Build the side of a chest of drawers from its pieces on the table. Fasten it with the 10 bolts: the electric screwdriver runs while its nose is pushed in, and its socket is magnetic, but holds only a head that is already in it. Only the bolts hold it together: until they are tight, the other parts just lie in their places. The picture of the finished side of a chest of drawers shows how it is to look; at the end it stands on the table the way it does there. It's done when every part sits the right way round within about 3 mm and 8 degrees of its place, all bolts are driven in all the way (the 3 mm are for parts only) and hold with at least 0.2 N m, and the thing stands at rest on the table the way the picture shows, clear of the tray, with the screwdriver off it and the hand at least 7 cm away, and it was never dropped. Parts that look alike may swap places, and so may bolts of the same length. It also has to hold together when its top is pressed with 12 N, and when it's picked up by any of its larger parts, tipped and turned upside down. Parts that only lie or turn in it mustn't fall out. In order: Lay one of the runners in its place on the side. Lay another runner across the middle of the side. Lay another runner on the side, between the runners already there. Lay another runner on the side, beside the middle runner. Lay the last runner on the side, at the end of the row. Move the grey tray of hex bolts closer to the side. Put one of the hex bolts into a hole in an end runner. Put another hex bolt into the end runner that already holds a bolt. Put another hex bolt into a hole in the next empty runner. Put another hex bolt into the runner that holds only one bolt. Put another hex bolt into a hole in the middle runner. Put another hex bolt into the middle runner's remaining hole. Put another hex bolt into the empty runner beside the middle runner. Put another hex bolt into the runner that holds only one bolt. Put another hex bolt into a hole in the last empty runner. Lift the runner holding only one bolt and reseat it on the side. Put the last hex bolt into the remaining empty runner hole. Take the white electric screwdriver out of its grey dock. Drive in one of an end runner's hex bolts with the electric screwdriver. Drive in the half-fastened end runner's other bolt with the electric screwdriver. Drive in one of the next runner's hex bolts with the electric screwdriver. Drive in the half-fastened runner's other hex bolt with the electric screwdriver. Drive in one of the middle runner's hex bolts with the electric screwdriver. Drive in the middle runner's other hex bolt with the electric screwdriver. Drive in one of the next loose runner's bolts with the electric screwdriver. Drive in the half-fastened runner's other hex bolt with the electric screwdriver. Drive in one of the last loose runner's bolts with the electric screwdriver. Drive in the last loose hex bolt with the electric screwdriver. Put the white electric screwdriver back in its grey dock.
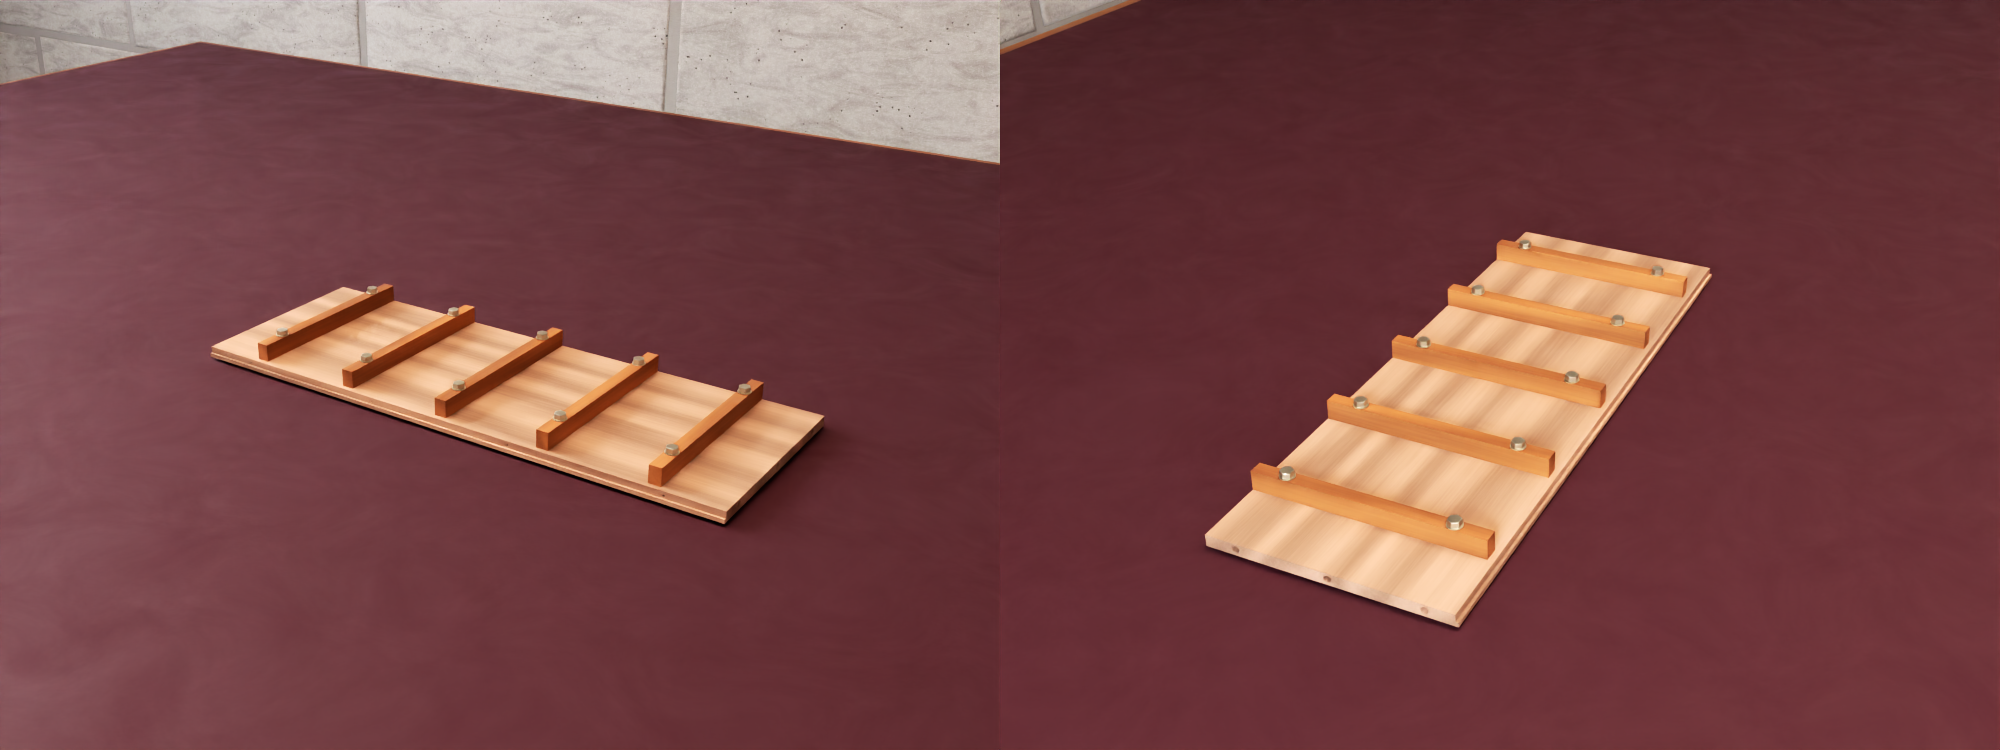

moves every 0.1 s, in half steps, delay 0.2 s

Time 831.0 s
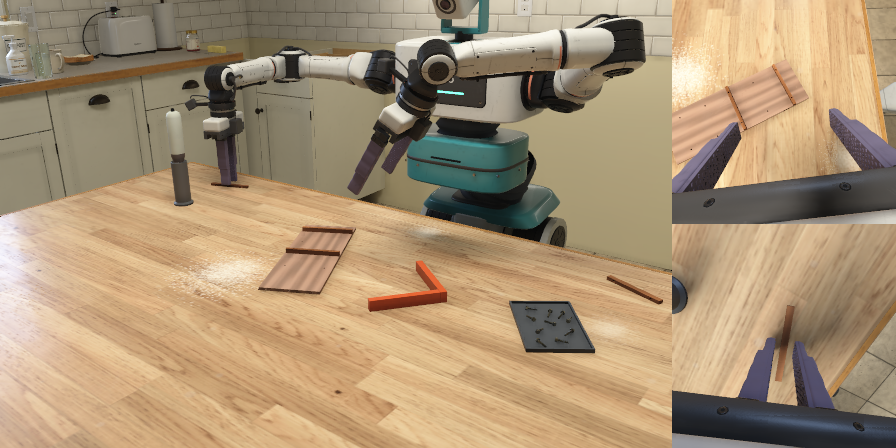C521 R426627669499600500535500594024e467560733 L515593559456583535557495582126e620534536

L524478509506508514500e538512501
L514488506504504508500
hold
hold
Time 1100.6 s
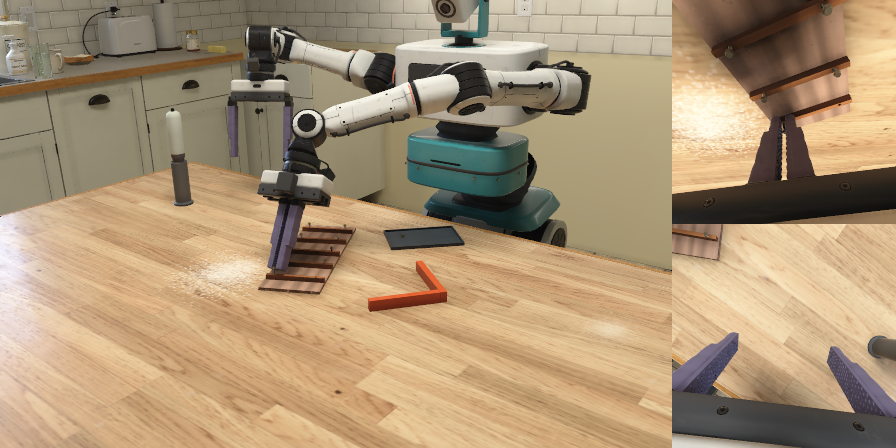C521 R453600630495597476403500523117e461545719 L469624522476583449589497454006e558553564

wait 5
L500502500
L500504500
L500506500
L500506500
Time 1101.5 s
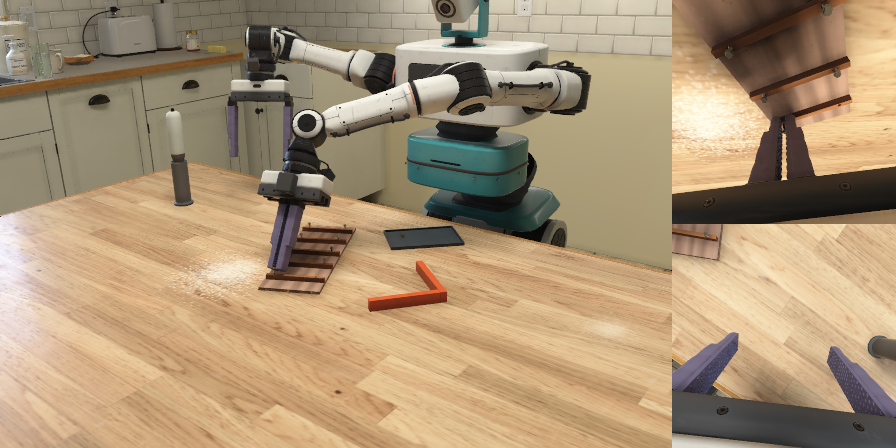C521 R453600630495597476403500523117e461545719 L469624522476583449589497455006e558553564

hold
L500502500
hold
hold
hold
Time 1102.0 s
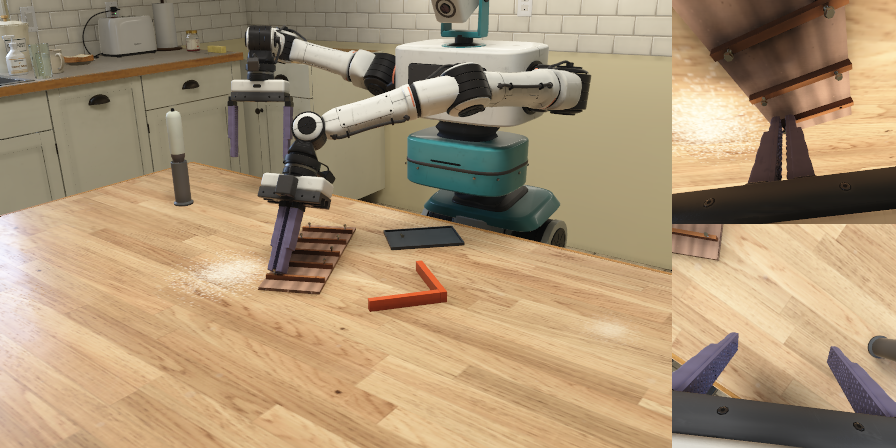C521 R453600630495597476403500523117e461545719 L469625522476583449589497454006e558553564

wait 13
L500500500500500500506
hold
hold
hold
L500498502
L502494502
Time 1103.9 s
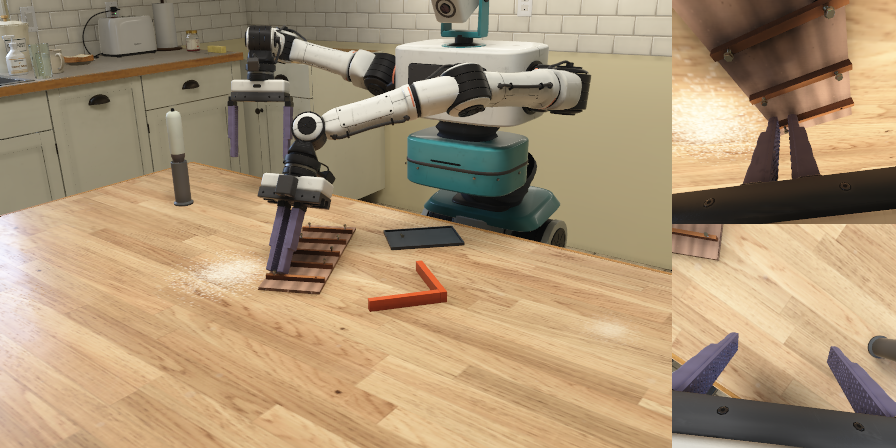C521 R453600630495597476403500523117e461545719 L469625522476583449589497454012e558553564

L502490504
L504484506502500500500
L512478512506500500500
L523476523514496500500
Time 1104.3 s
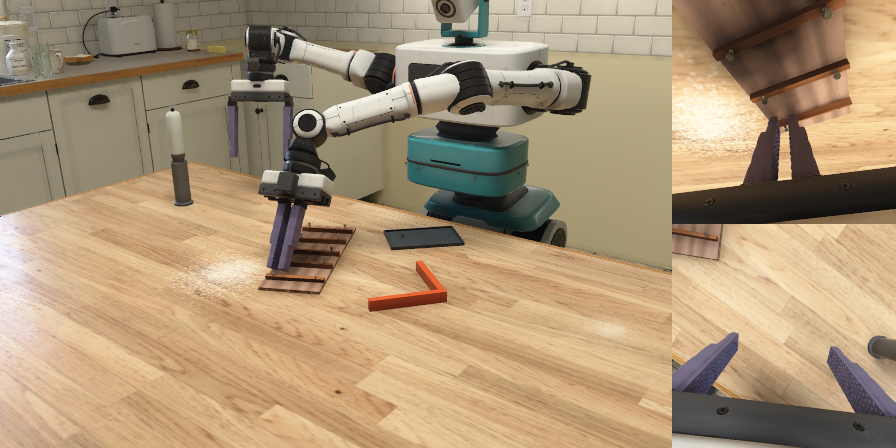C521 R453600630495597476403500523117e461545719 L469624522476583449589497454012e559552564

L535480531524492503503
L549484539534490503500
L563488548544488501500
L572496556554484499496
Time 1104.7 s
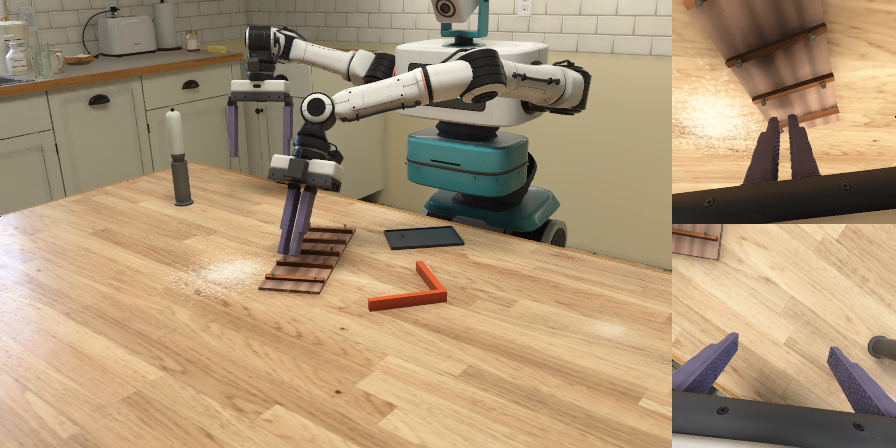C521 R453600630495597476403500523117e461545719 L475619528476588459591505458013e564546559

L578500560558480500500e572498444
L584502562560480496500
L584500564562480494506
L582502564562480492500
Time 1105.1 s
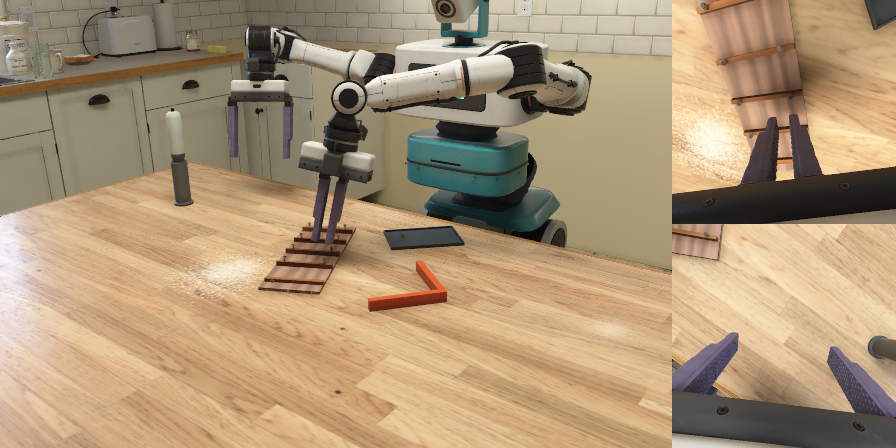C521 R453600630495597476403500523117e461545719 L491618541478597494595519475015e579543547

L582504562560482488500
L582502562560482486500e561538470
L578502560558484486500
L574506556554486483500
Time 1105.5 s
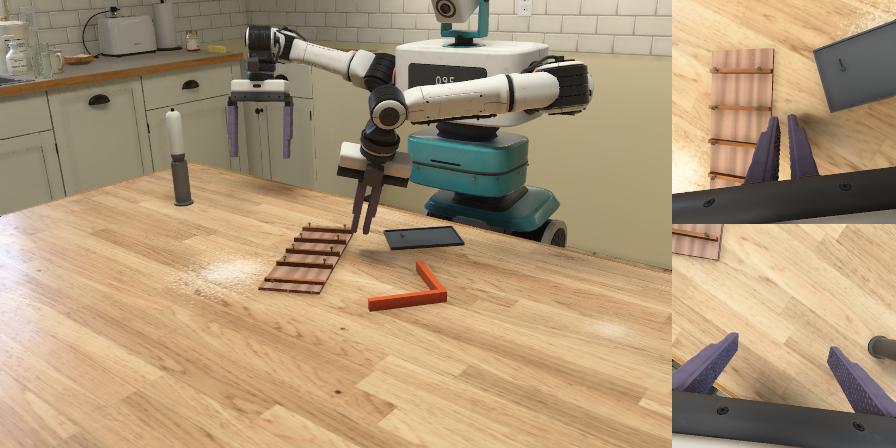C521 R453600630495597476403500523117e461545719 L509618555482592535598519499011e595549537

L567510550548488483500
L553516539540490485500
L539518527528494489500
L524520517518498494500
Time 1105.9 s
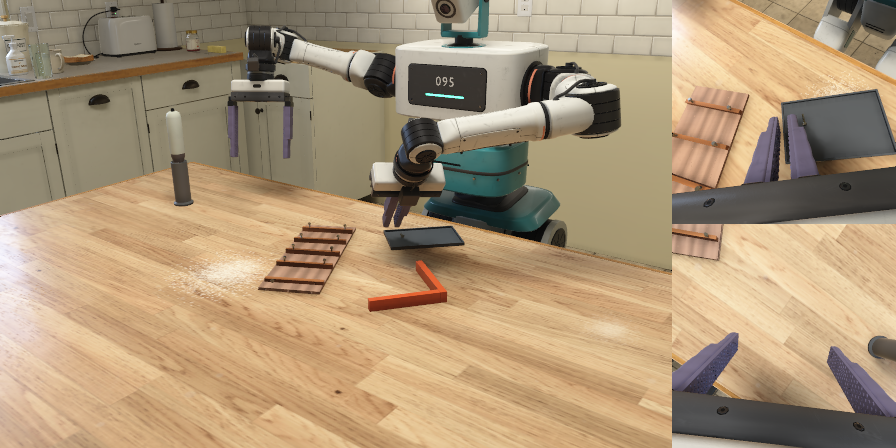C521 R453600630495597476403500523117e461545719 L525620567486575565599506515011e608558533

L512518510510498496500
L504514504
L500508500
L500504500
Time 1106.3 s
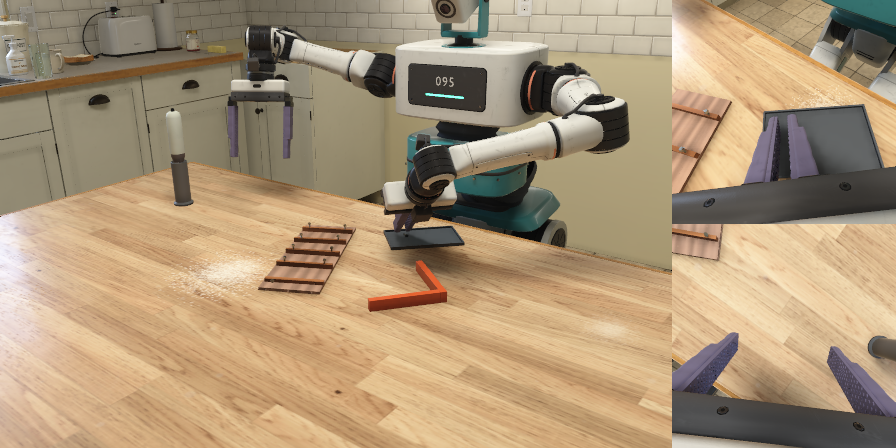C521 R453600630495597476403500523117e461545719 L529624570487567573598500518011e611565532

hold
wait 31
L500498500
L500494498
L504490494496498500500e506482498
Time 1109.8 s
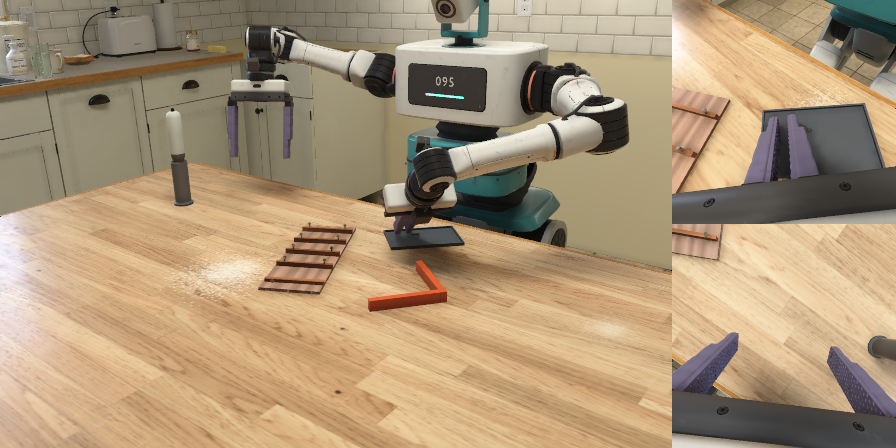C521 R453600630495597476403500523117e461545719 L529624570487567573598500518011e611565532

L512488486492496498500
L523488475486490494500
L531490461478484491500
L539488451472480489500
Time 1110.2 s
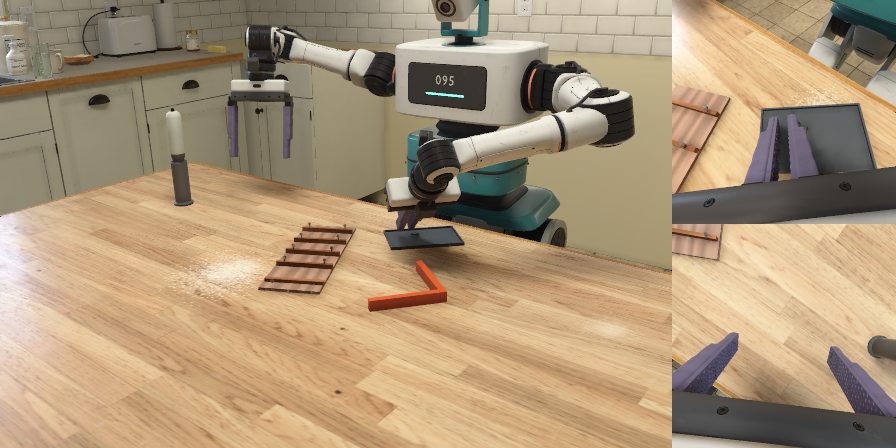C521 R453600630495597476403500523117e461545719 L531622568486570570598499520011e613562532

L546492445470478489500
L546496445470478491500
L539496453474480493500
L531498465480484495500
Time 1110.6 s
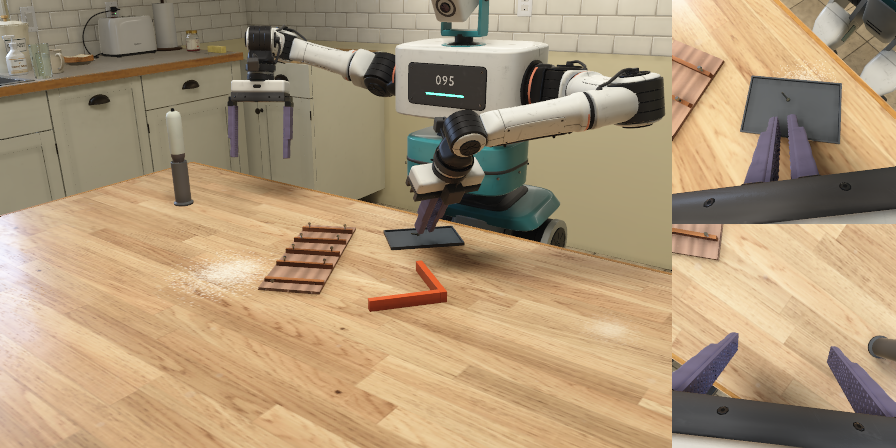C521 R453600630495597476403500523117e461545719 L540620557482584551593498536011e625554532

L521500477488490496500e522484507
L510500486494494498500
hold
hold
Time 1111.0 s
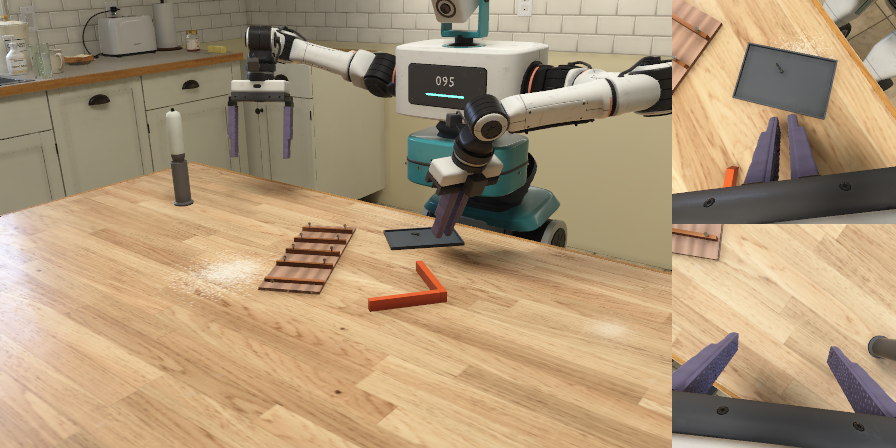C521 R453600630495597476403500523117e461545719 L546620550480590538589500546011e634550533

hold
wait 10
L498500504500498500500
L494498512504492504500
L487498526510486510500
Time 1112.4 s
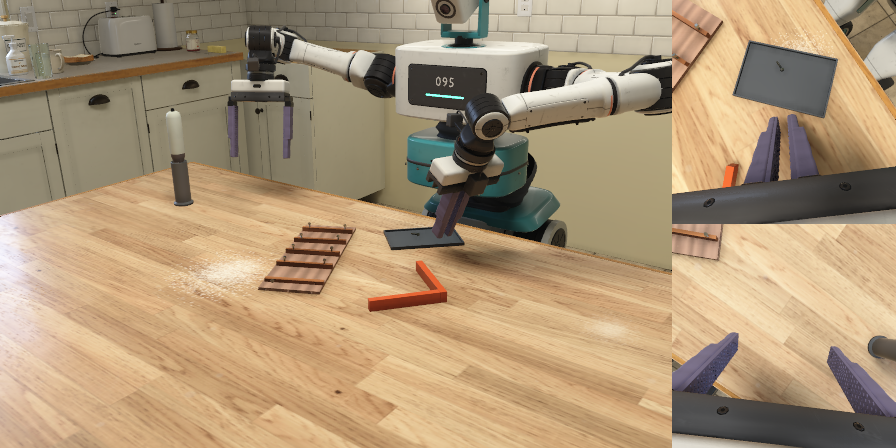C521 R453600630495597476403500523117e461545719 L546620549480591537589501547011e634550534

L481500539516480514500
L475500553521472519500
L470500563527468521500
L472504561527470521500
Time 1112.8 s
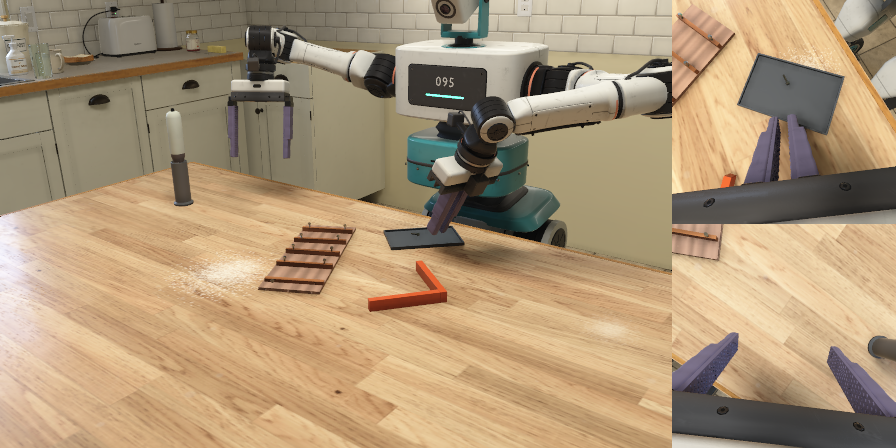C521 R453600630495597476403500523117e461545719 L544620555470586541583503555011e639552534

L477510551526476517500
L483514538520482513500
L489516522512490508500
L496516512506496504500
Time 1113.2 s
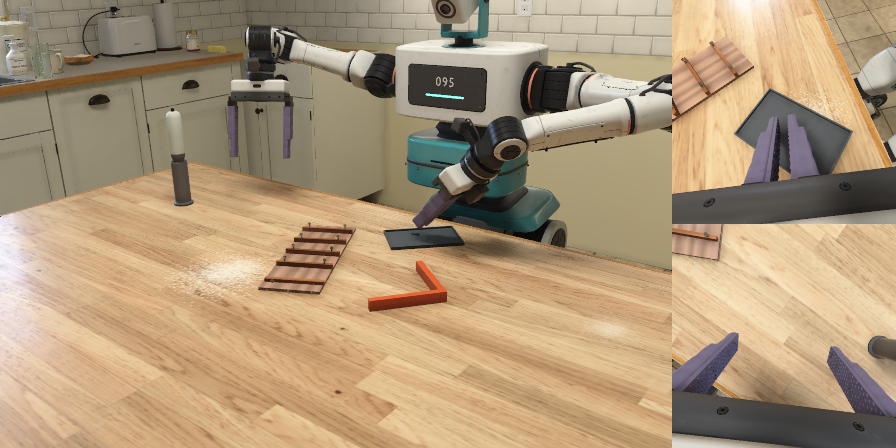C521 R453600630495597476403500523117e461545719 L537621568449572547569501572011e646558536

L498514504e498500500
Re500498500 L500508500
hold
L500502500
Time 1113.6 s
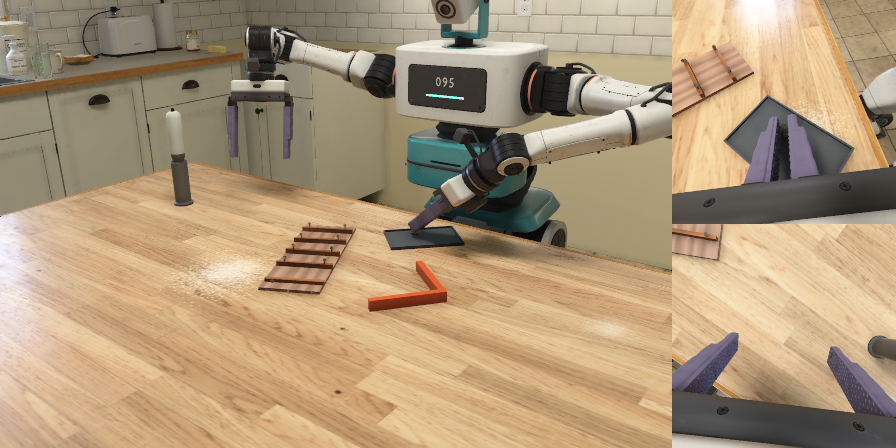C521 R453600630495597476403500523117e461546719 L536624571444567549565500576011e647561536

hold
L500500500
hold
hold
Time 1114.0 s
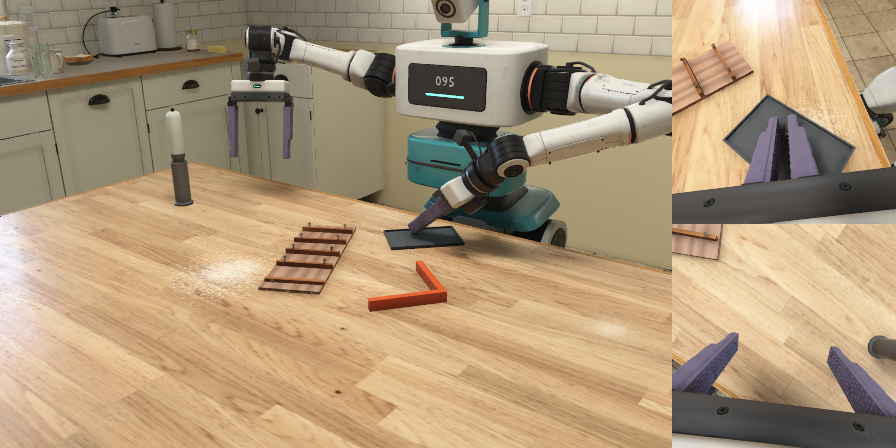C521 R453600630495597476403500523117e461545719 L536625571444567549565500576011e647559536

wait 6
L500504500
L500508500
L500510500
L500508500
L500504500
